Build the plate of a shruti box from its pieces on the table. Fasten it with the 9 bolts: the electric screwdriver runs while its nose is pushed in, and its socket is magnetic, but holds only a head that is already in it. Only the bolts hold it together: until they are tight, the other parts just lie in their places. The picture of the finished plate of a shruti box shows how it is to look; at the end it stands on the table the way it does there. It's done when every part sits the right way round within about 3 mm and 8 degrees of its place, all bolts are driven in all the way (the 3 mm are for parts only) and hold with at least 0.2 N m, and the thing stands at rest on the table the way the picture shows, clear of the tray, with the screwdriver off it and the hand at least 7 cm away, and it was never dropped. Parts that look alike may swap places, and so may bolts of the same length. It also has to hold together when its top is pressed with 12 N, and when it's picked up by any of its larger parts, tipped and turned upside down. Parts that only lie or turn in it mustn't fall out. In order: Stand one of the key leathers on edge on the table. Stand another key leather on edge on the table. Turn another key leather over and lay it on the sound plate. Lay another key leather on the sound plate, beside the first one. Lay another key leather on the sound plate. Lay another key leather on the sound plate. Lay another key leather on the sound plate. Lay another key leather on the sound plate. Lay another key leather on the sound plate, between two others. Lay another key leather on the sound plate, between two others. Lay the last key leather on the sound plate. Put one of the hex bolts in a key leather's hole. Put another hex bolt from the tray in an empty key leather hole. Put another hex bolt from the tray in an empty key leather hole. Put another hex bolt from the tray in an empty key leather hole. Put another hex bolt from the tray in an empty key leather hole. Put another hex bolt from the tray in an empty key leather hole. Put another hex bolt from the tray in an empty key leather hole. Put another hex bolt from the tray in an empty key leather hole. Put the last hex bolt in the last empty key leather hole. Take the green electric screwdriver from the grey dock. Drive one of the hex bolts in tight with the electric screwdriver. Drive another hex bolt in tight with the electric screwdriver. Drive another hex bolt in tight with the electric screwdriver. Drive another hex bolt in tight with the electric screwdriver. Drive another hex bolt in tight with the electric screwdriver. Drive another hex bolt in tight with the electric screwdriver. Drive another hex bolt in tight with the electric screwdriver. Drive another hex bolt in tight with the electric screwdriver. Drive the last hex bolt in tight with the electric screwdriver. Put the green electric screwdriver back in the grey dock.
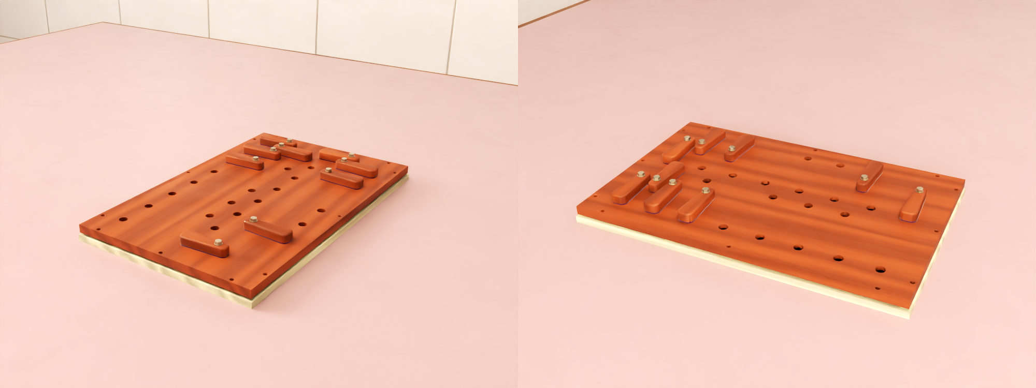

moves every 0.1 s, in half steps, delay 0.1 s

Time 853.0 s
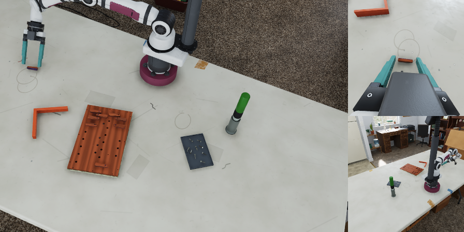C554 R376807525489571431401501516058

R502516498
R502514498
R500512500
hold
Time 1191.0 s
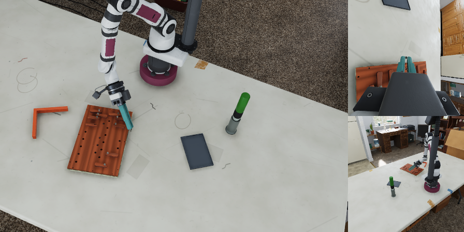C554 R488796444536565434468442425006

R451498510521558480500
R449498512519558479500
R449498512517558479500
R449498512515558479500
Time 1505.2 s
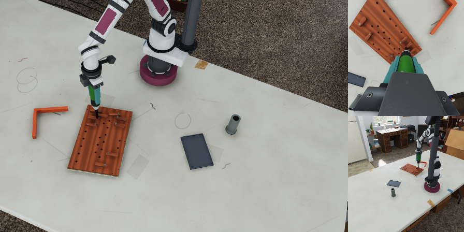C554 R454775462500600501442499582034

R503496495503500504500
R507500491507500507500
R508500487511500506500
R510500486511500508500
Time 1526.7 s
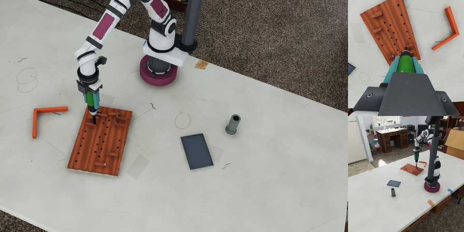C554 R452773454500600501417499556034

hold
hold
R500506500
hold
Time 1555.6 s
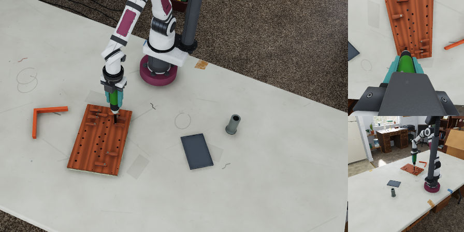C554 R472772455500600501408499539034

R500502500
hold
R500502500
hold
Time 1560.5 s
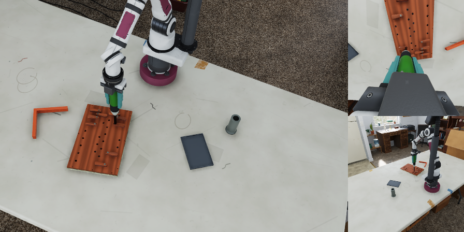C554 R472774455500600501408499539034

hold
R500504500
hold
R500504500
hold
R500506502
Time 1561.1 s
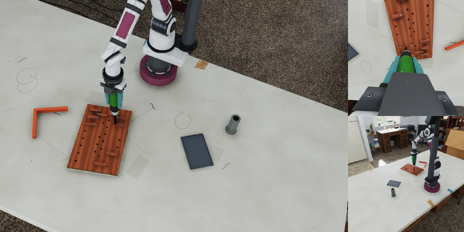C554 R472774455500600501408499539034

hold
hold
R500504500
hold
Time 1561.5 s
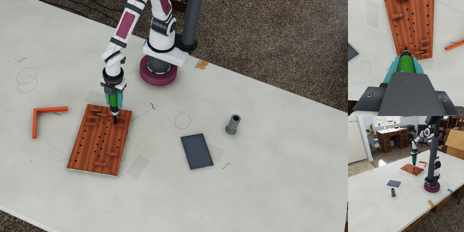C554 R472774455500600501408499539034

hold
hold
hold
hold
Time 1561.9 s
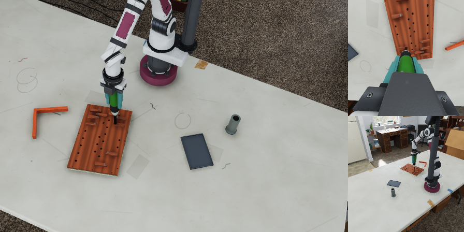C554 R472774455500600501408499539034

R500506500
hold
hold
hold
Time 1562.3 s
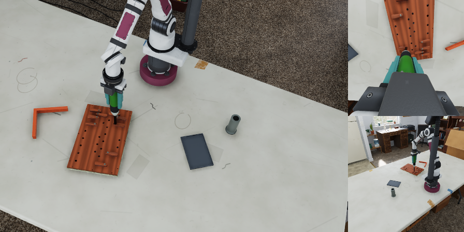C554 R472775455500600501408499539034

hold
R500506500
hold
hold
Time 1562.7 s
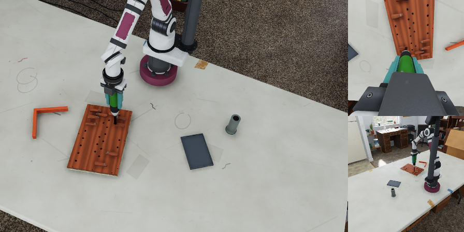C554 R472775455500600501408499539034

hold
hold
hold
hold
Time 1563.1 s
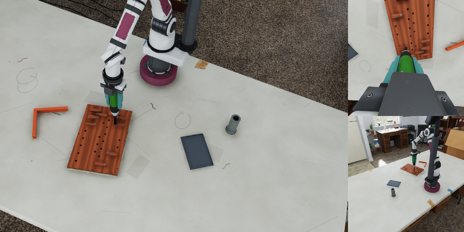C554 R472775455500600501407499538034

hold
hold
hold
hold
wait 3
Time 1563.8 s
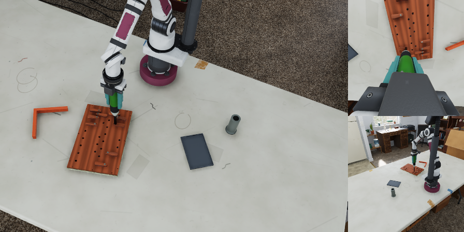C554 R472775455500600501408499539034

hold
hold
hold
hold
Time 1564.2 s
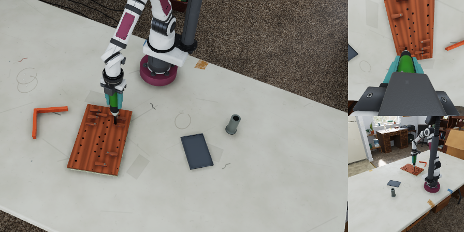C554 R472775455500600501408499539034

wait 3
R500498500
R498494500498500498500
R494498503497500494500
R490500504494500491500
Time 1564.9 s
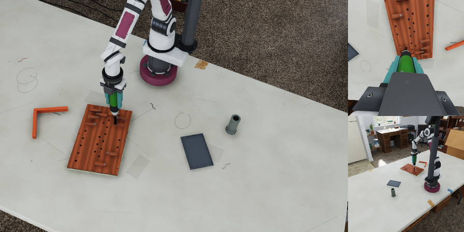C554 R472774455501600500408500539034

R487500506494500489500
R485502507494500487500
R483502507493500485500
R483502507493500485500
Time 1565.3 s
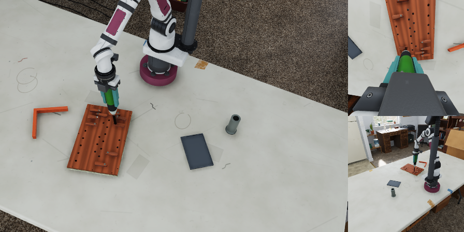C554 R469774456509600497408509538034

R483504507493502483500
R481504507493500483500
R481504507493500483500
R483504507493500485500
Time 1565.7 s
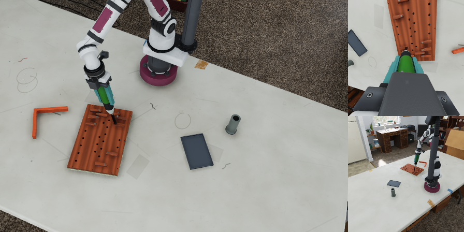C554 R465775458521597492410523538034

R485504507494500487500
R485502507494500487500
R487500506496502488500
R488498504496502490500
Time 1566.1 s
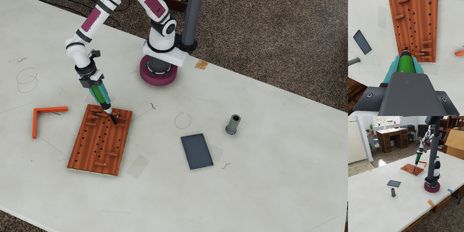C554 R462776459533593487414536536034

R490490504
R492484503
R490478504
R490474504
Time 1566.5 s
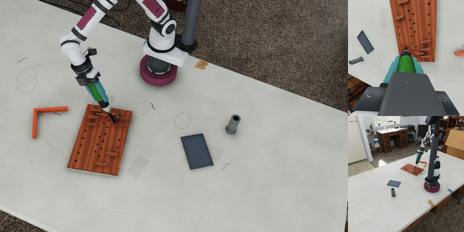C554 R460774460536592485415539536034

R491472506
R492474503
R492480503
R494486503
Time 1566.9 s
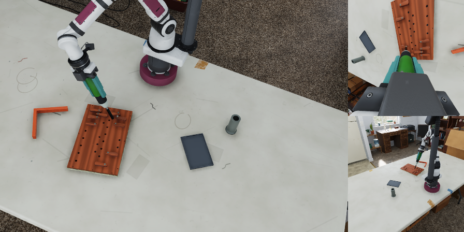C554 R458770461536592485415539536034

R496492501
hold
hold
hold
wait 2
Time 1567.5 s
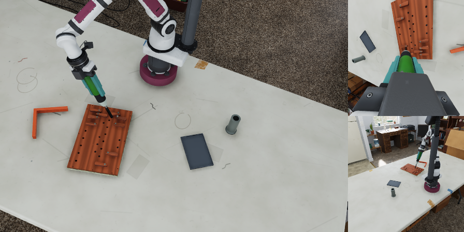C554 R458768461536592485415539536034

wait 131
R502492502500500502500
R506486501503500506500
R517488503507498517500
R528496508513498530500
R534504511516500538500
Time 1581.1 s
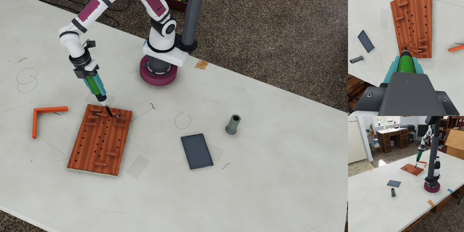C554 R459767462530595488413532537034

R538512510516500538500
R532512507513500528500
R521514503509500519500
hold
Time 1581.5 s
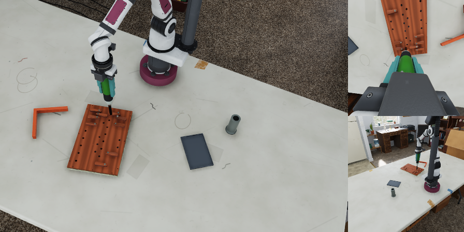C554 R465769463506600498408506538034

R504502501500500502500
hold
hold
hold
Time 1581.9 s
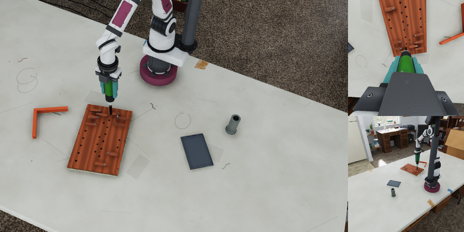C554 R467770464499600500408499539034

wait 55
R500504500
R500512500
R500514500
R500510500
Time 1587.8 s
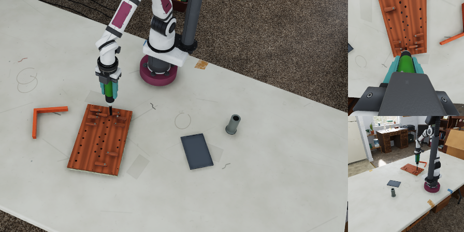C554 R467772464500600500408500539034

R500506500
R500506502
R500504500
R500504500
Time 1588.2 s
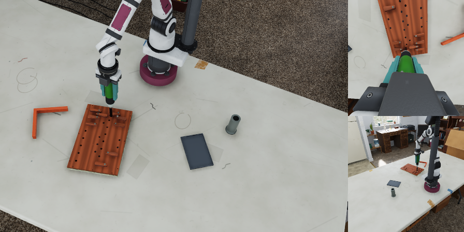C554 R467774464500600500408500539034

R500502500
R500502500
hold
R500498500
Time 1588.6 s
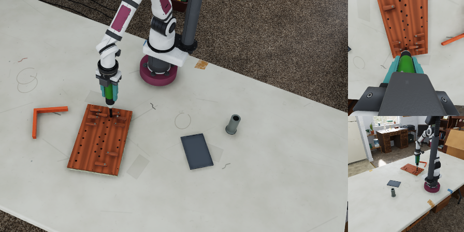C554 R467775464500600500408500539034

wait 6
R500498502
R501498504
R501498504
R501498504
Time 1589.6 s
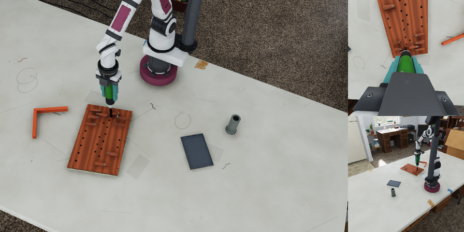C554 R467775464500600500408500539034

R499498504
hold
hold
hold
R500496502
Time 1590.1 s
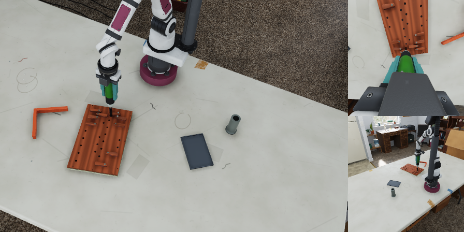C554 R467775465500600500408500539034

hold
R498498502
hold
R500498498
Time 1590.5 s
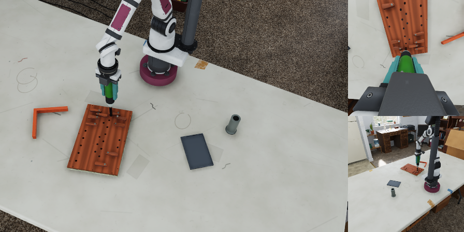C554 R467775465500600500408500539034

R499496494
R499490496
R500486500
R500482500
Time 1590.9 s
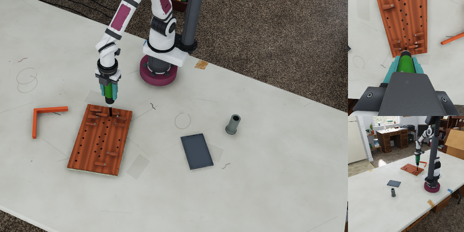C554 R467774465500600500408500539034

R500480500
R500480500
R498484500
R500490500
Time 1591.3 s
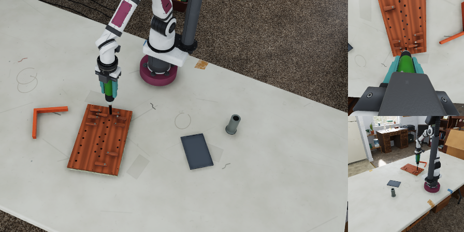C554 R467771465500600500408500539034

hold
hold
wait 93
R500492500500502500500
R502484500500506500500
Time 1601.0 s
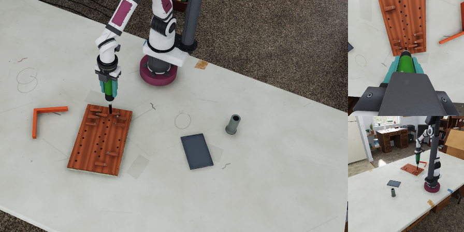C554 R467770465500600500408500539034

R508482497500516500500
R513486492500528500500
R517490491500538500500
R521490491500544500500
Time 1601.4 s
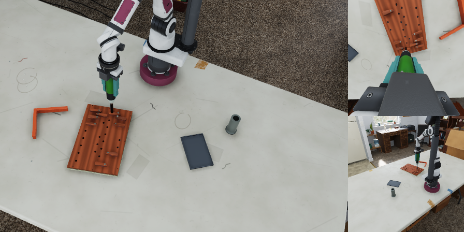C554 R468767464499600500413499549034

R519496491500540500500
R513502494500528498500
R508504497500514498500
hold
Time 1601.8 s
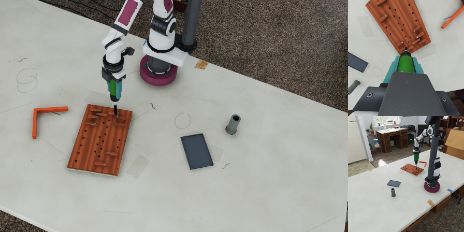C554 R472767463500600501429499571034

hold
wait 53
R500500500
R502504502
R505510505
